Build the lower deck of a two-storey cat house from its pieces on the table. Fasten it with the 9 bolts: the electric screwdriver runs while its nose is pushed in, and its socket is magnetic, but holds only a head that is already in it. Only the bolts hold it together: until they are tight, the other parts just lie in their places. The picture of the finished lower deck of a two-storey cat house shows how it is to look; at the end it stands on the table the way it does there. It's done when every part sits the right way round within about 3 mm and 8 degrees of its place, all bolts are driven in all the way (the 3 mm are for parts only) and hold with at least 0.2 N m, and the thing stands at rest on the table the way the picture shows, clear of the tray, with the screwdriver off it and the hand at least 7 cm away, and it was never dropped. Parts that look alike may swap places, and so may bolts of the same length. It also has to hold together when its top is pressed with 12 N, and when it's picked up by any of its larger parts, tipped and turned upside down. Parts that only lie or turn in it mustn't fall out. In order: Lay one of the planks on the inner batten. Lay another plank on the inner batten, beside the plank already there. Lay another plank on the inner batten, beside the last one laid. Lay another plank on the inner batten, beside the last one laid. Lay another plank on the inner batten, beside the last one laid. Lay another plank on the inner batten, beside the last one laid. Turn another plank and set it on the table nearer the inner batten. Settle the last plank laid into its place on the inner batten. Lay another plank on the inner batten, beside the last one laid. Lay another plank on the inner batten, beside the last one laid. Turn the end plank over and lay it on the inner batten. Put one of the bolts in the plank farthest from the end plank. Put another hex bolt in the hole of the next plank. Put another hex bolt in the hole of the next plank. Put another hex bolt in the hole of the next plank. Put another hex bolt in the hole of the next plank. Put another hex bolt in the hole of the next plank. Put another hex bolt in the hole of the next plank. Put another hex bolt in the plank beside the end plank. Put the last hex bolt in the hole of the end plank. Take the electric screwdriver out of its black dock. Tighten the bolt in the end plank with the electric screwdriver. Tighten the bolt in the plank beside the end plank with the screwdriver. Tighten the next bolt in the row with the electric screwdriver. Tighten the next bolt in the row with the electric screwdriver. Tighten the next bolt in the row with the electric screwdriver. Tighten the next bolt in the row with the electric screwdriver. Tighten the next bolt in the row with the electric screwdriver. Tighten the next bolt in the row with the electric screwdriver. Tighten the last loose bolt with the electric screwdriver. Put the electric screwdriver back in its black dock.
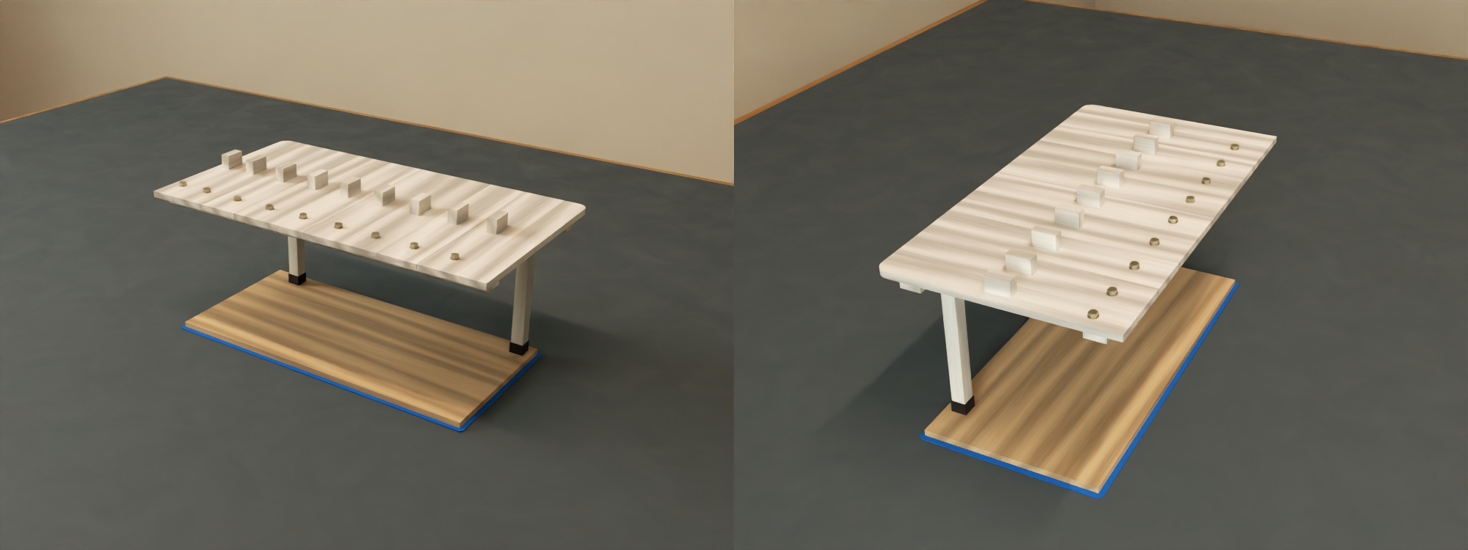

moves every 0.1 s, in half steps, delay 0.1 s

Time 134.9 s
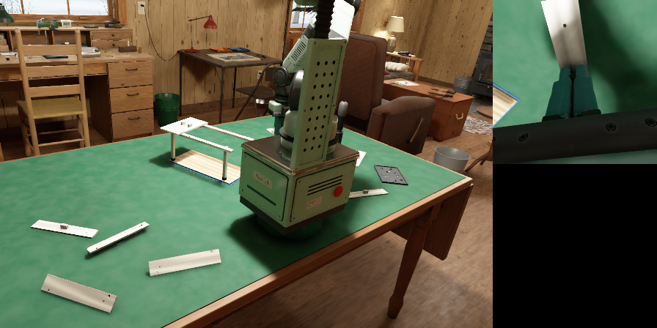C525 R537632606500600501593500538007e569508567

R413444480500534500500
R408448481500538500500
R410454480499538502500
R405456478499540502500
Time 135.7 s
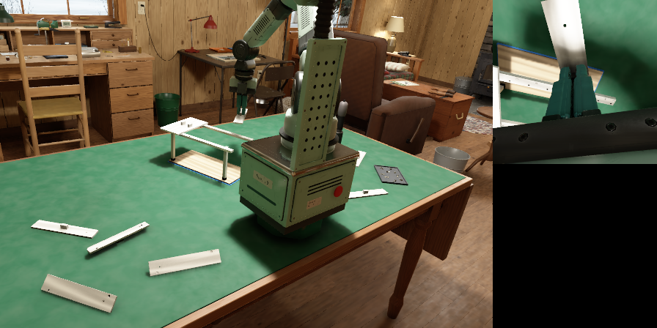C525 R498611596500600500599500486007e543495558

R400498461499538502500
R400508461499538502500
R409522466500534500500
R421532470500528500500
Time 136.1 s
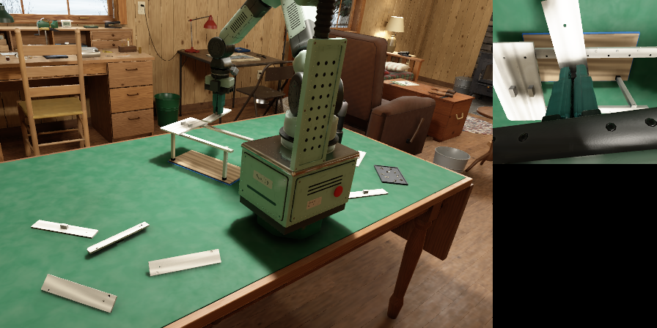C525 R477611587500600500591500458007e528496556

R443538480500516500500
R463540489502506501500
R483534498
R494524499
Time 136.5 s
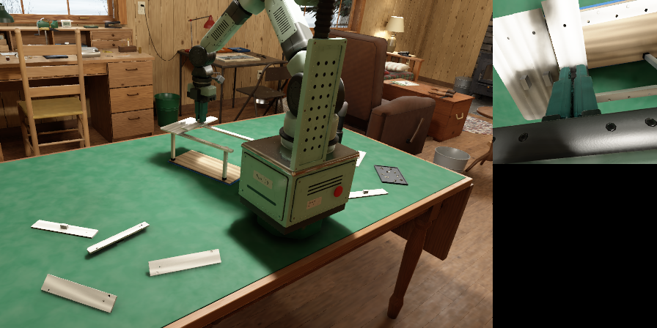C525 R465618583501600500584499446007e516502557

R497514501499500502500
R500508500
hold
R501500498
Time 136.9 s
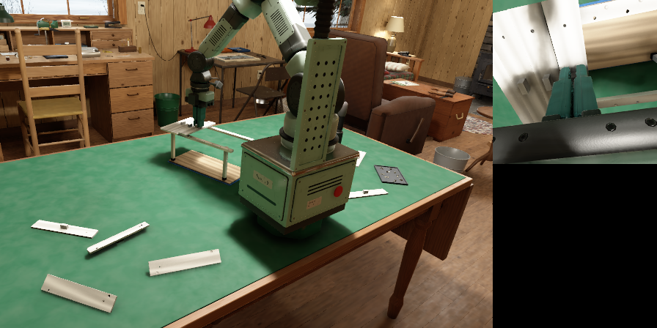C525 R463622583500600500584500446007e514504559

hold
hold
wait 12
R497504501
R495506502501500498500
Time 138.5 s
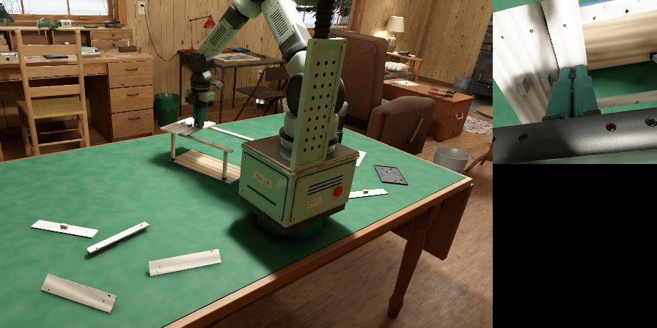C525 R463622582500600500584500446007e514504559

R496506503
R497504501
R499504502
hold
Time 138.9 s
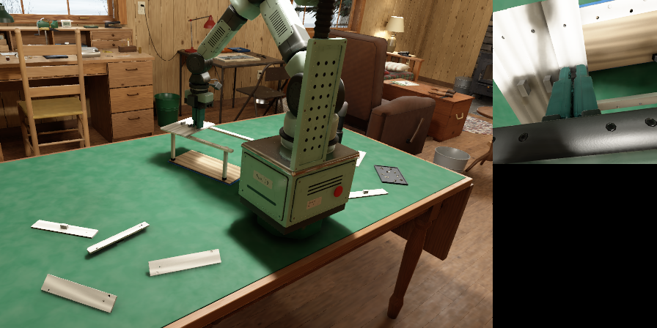C525 R462624583500600500584500446007e513505559

R502502501
R503504499
hold
R500506500
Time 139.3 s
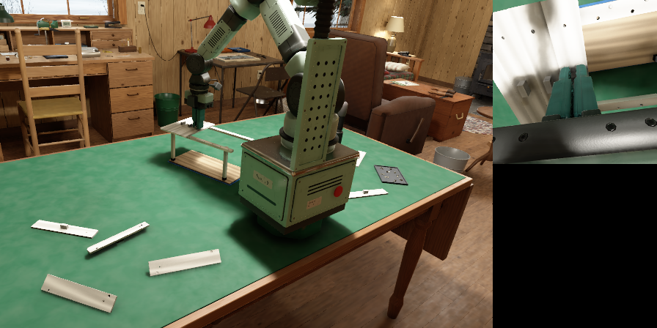C525 R462624583500600501584500446007e513505559

hold
hold
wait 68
R500504500500500500514
R500504500500500500512
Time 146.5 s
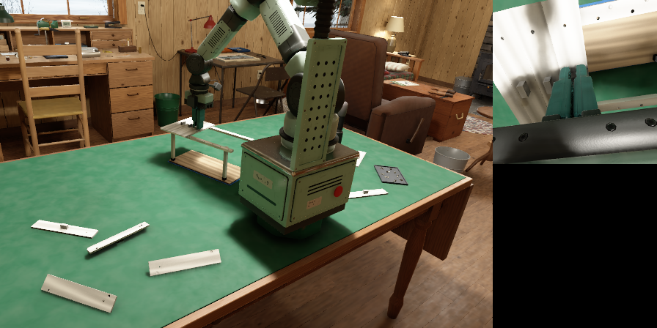C525 R462624583500600500584500446007e513506559

hold
hold
R500494500
R499482497
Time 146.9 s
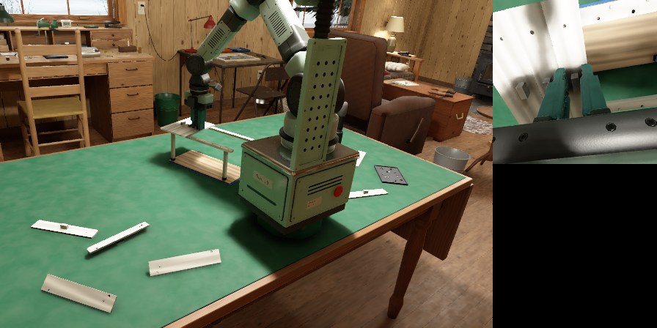C525 R462625583500600500584500446019e512506559

R496468491500500500523
R485456478500502500500
R471454457500504500500
R457462433500510500500
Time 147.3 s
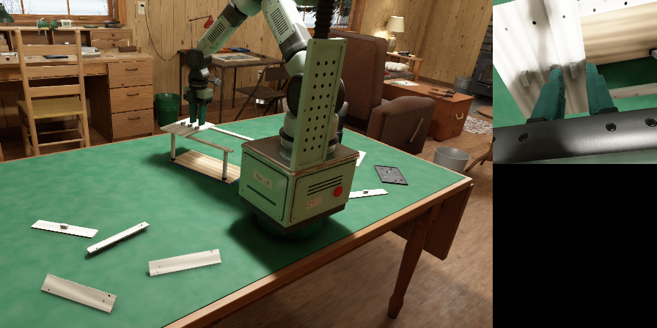C525 R461618581500600500584500446036e514502556

R449478415500518500500
R447494409498524499500
R449504410498526499500
R450512413500528500500
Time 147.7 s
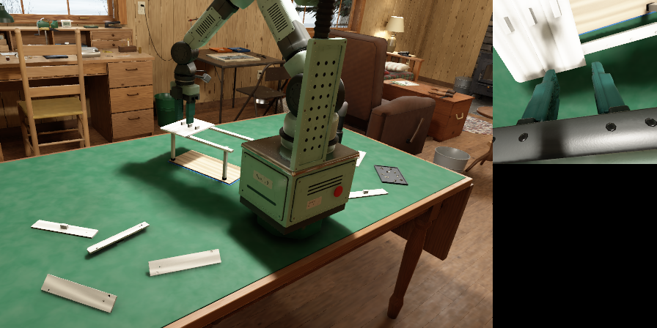C525 R451613564500600500577500436042e507498547

R447516414500528500500
R447518414500528500500
R444520410499528502500
R443522412499528502500
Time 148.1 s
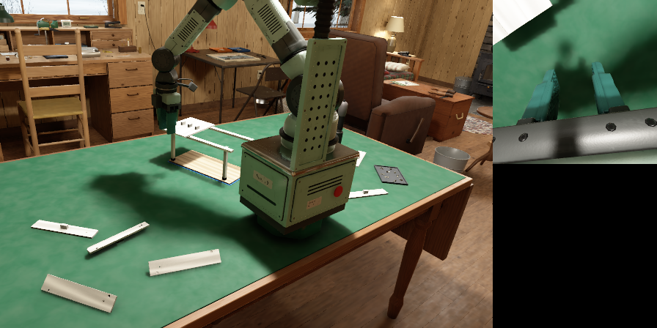C525 R439616544501600500561500421042e495499536

R443524409500528500500
R445520413500528500500
R445520413500528500500
R446516416500528500500
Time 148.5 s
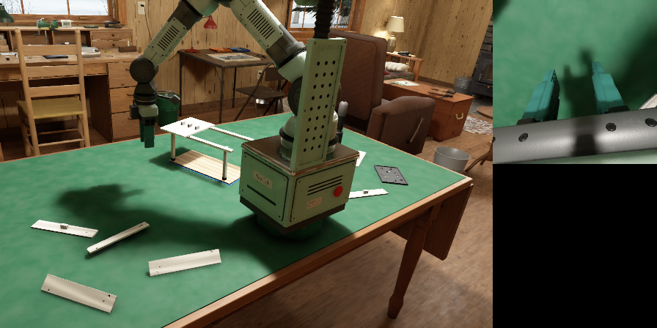C525 R427621525500600500543500410042e484504525

R446514411500528500500
R446514407499528502500
R449516410499528502500
R447518405500528500500
